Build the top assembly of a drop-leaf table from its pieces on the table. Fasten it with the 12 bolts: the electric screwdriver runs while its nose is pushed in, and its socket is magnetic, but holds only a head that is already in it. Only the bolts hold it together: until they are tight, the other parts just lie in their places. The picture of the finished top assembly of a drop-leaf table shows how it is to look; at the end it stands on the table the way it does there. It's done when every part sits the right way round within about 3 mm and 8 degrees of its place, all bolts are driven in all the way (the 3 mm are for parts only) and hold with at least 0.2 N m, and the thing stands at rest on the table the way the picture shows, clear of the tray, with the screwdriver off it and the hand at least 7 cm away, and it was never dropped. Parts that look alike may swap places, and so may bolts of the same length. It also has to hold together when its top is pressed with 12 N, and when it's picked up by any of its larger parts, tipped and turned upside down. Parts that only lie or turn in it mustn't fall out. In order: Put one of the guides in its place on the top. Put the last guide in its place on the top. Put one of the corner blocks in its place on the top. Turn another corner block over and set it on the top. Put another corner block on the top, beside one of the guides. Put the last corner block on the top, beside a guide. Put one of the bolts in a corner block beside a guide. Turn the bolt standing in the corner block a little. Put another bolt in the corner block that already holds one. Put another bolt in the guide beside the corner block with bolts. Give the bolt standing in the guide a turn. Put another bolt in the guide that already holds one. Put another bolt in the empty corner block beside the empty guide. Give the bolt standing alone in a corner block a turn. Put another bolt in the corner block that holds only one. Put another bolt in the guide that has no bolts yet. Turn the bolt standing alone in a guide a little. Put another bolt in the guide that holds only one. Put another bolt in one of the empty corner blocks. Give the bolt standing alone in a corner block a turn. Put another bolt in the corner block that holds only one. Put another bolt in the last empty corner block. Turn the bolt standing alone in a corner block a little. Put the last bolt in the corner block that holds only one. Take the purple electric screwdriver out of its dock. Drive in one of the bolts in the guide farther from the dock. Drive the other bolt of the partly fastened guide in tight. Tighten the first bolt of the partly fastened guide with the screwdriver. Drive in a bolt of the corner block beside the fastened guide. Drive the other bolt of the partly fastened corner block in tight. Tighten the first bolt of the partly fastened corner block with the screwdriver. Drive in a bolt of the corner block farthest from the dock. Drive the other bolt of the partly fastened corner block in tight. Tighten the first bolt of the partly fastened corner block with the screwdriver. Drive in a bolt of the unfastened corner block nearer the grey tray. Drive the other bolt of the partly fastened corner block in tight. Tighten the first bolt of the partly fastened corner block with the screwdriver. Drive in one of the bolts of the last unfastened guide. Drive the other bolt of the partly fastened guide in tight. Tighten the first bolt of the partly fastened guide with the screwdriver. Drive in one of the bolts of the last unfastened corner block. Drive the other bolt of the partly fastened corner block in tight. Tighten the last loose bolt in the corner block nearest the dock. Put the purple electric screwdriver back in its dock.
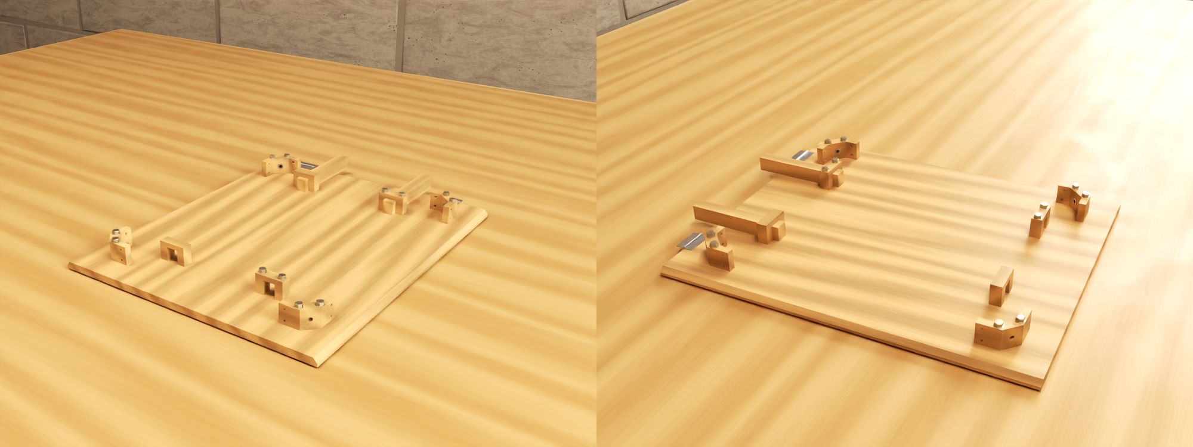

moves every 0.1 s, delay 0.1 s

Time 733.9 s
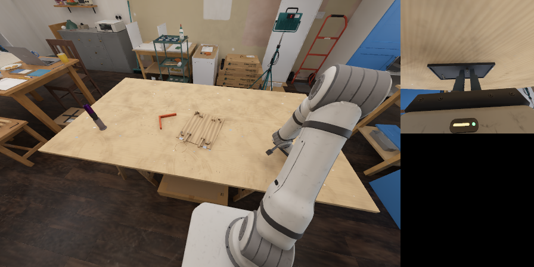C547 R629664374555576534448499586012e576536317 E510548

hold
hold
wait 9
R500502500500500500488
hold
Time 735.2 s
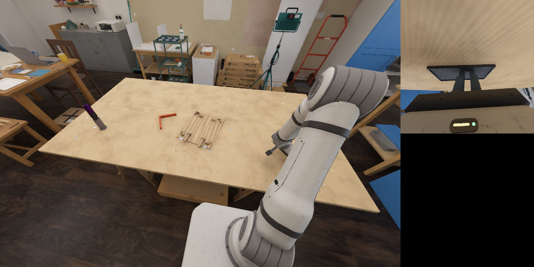C547 R629665374555576534448499586012e576537318 E510548

hold
hold
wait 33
R500499501
R499491501
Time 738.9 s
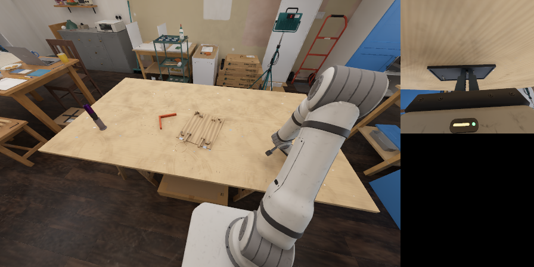C547 R629665374556576534448499586006e576537318 E510548

R496484501499501501500
R486483500499503501500
R474487501498505502500
R463492501497507502500
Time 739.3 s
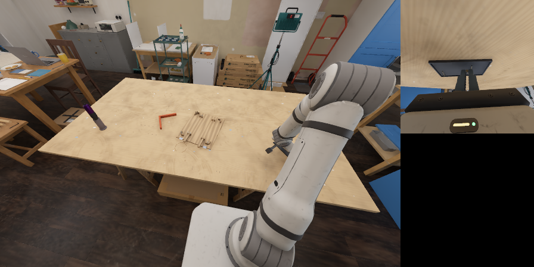C547 R626660374555577533450499586006e573533315 E510548

R457494500496509504500
R455497500496510505500
R455498500496510508500
R455499500495510510500
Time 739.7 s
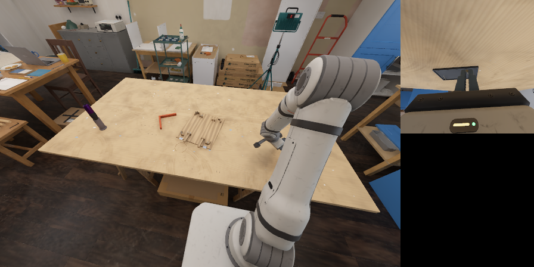C547 R612657374555580524459501591006e562530315 E510548

R455498501495511512500
R454498502496511514500
R453499502496511517500
R452499501497511519500
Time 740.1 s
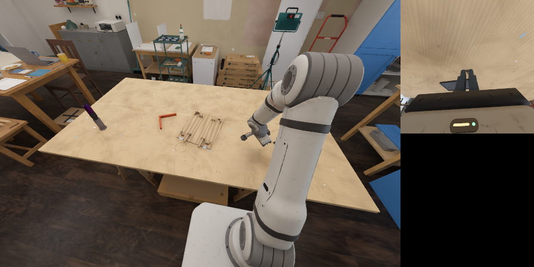C547 R594656375546588511472502596006e555529315 E510548

R451498502497511521500
R451498502498511523500
R451497503499511526500
R451497503500511527500
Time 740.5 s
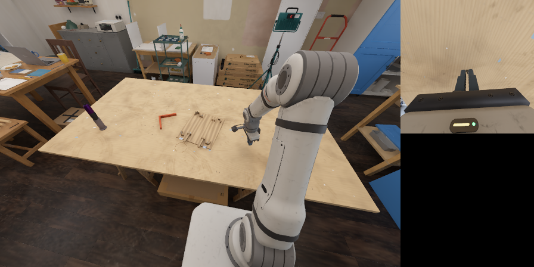C547 R571655376518598501488501599006e552528314 E510548

R451495504501511528500
R451495505502511528500
R451494505503511529500
R451494504504511529500
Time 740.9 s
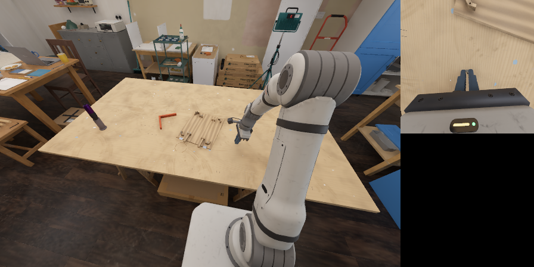C547 R551654377481598502504498600006e552528314 E510548

R453493505505511528500
R456492505505512526500
R460494506505511523500
R468498505505510518500
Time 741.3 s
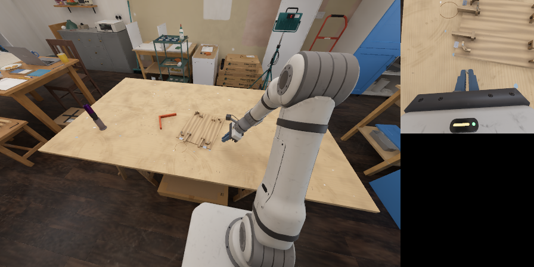C547 R532651379448584513520497598006e553529315 E510548

R477503504504508513500
R488509502502505507500
R495513500501502503500
R499509500
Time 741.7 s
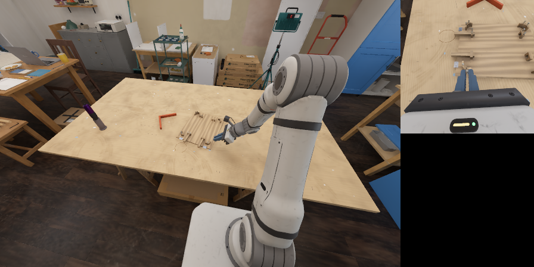C547 R521651381435572524531496595006e553531318 E510548

hold
hold
hold
hold
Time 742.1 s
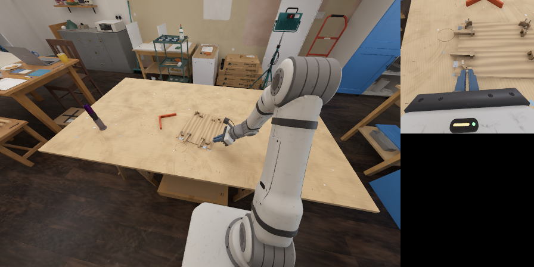C547 R521654381434571525531496595006e553532320 E510548

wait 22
R499500500
R495500501499499500500
R492500502498498500500
R490500503497498500500
R491499502497498501500
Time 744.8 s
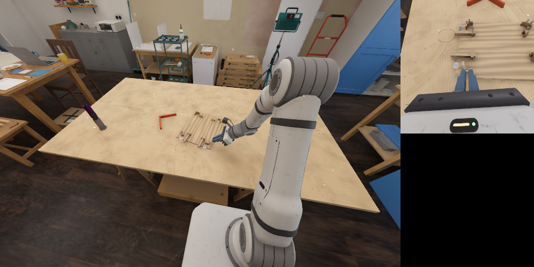C547 R519654381434572523530498595006e552533320 E510548

R492499501498498501500
R494500501
R497501501500499500500
hold
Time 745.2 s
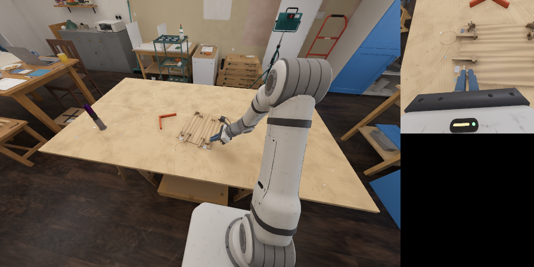C547 R516654382433572519528501596006e551534322 E510548

R501502500
hold
R500502500
R500502500
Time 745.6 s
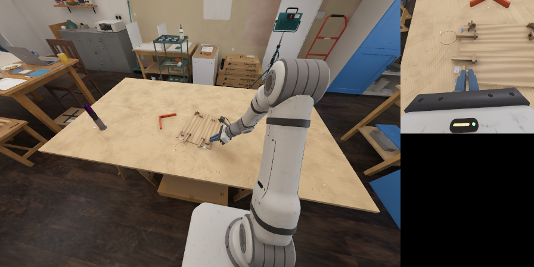C547 R516654382433572519527500596006e551534322 E510548

R500502500
R500502500
R500503499
hold
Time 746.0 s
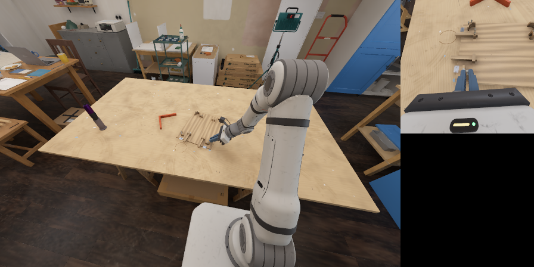C547 R516655382433572519527500596006e551535323 E510548

hold
R500500500
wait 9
R500501500
R500503500
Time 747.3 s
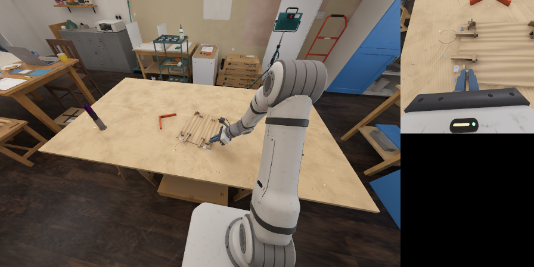C547 R516656382433572519527500596006e551535323 E510548

R500504500
R500505500
R500504500500500500514
R500502500500500500507
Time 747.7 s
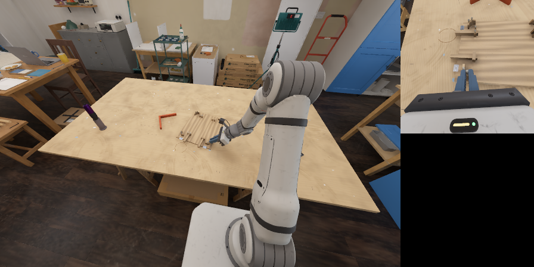C547 R516658382433572519527500596006e551536325 E510548

hold
hold
R500499500
R500495500
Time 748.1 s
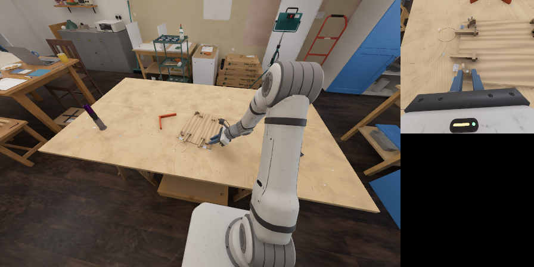C547 R516658382433572519527500596020e551536325 E510548

R500491499499500499500
R500490499499500496500
R500493500498500492500
R500497500496500487500
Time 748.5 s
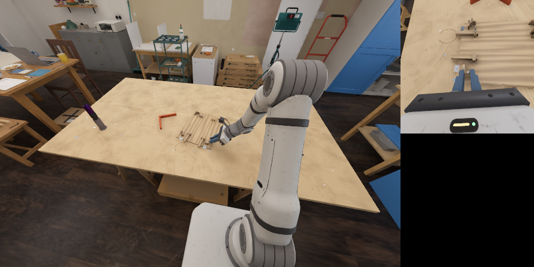C547 R516656382434573518527501596013e550534322 E510548

R500499500495500484500
R501500499496500482500
R501501500496500482500
R501501500495500482500
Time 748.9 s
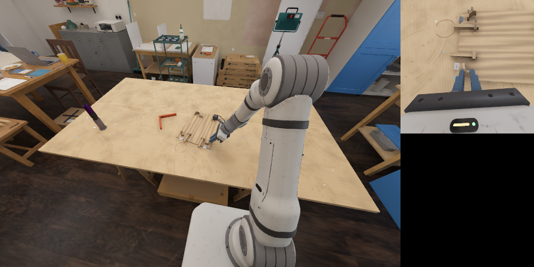C547 R516655382451586513527501596013e545531318 E510548

R500501500495500482500
R501500500495501482500
R501500499495501482500
R501501500495500482500
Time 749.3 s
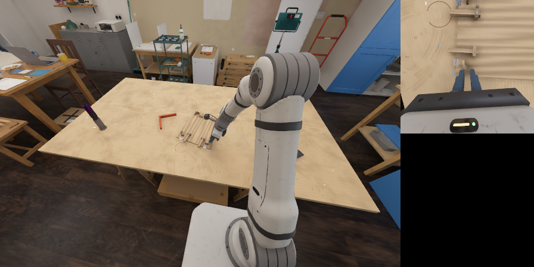C547 R516655382474596507528500596013e538530316 E510548

R500501500496500483500
R500500500497500486500
R501500500498500490500
hold
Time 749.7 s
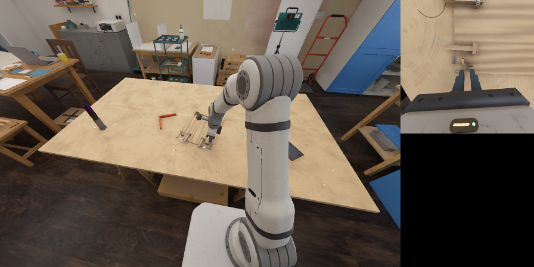C547 R516656382496600502528499596013e532531317 E510548

hold
hold
hold
hold
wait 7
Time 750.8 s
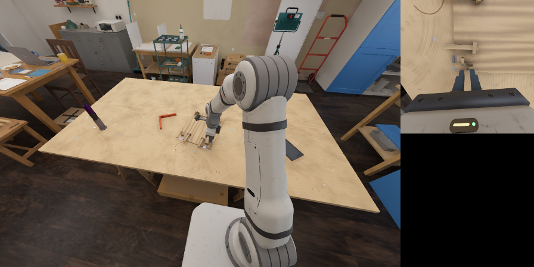C547 R516656382500600501528499596013e531531318 E510548

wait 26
R500501500
R500504501
R500507501
R500507501
R500505500
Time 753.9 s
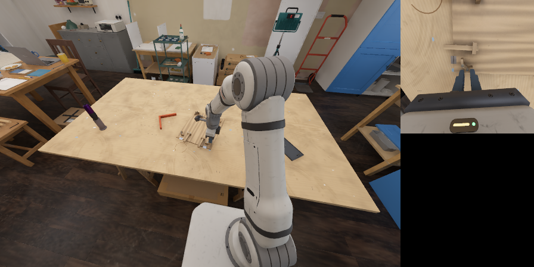C547 R516657382500600501528499596013e531532319 E510548

R500504500
R500503500
hold
R500500500500501500487
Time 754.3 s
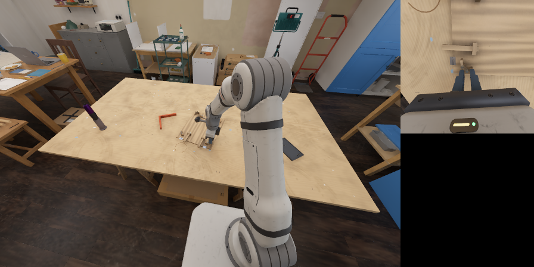C547 R516659382500600501528499596013e531533320 E510548

hold
R500500500500500500500
hold
hold
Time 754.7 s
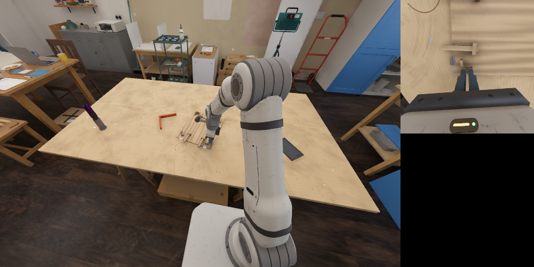C547 R516659382500600501528499596006e531533320 E510548

hold
hold
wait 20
R500500499501500500500
R501500498503500500500
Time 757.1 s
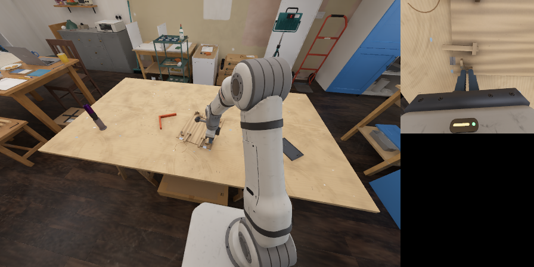C547 R516659382500600501528499596006e531533320 E510548

R501500498504500500500
R500501499
hold
R500501501
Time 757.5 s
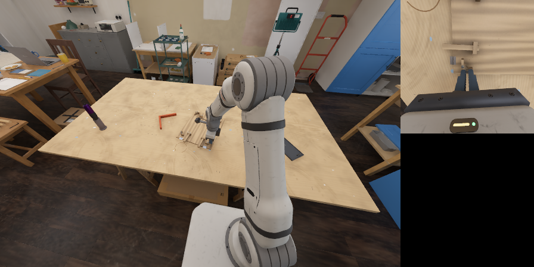C547 R517660382500600505528495596006e531532318 E510548

hold
hold
R499501500
hold
hold
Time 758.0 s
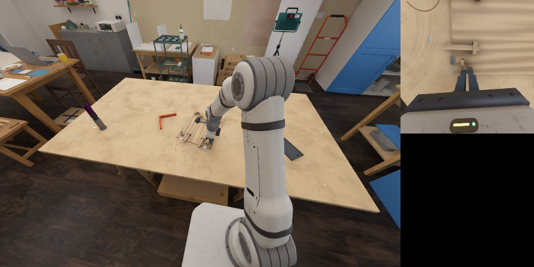C547 R517660382500600504528496596006e531532319 E510548

R500501499
hold
hold
R500501500
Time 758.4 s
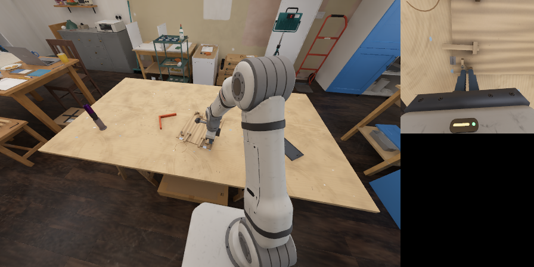C547 R517660382500600505528495596006e531532318 E510548

R500501501
hold
R499501501
hold
R498501500
